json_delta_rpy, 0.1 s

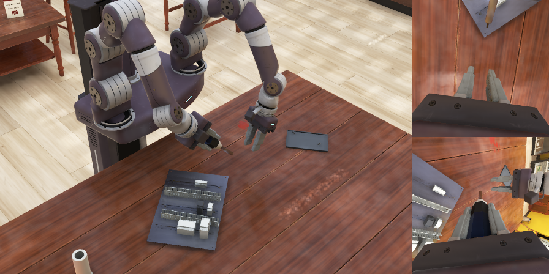R 369 -96 214, 17 64 -75, 18 73 66, 32. L 409 81 102, -11 -29 -95, -96 26 4, 27. Base. Camera 1071 -1062 1218, -46 62 -64, 80 60 1

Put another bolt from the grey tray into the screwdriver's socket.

{"right": {"position": {"x": -2.7, "y": -23.9, "z": -0.7}, "rotation": {"roll": -2.3, "pitch": 0.7, "yaw": 0.2}, "grip": 0.00}, "left": {"position": {"x": 0.1, "y": 0.3, "z": 7.2}, "rotation": {"roll": 3.2, "pitch": -1.2, "yaw": -0.3}, "grip": 0.32}}
